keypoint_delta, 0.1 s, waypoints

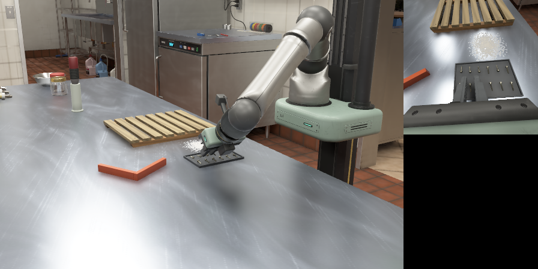R 16 420 1186, -38 64 66, 87 0 50, 14. Base. Camera 455, 0 30 95, 100 0 0

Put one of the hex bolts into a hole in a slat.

R495500506498500498506500502 B500500500
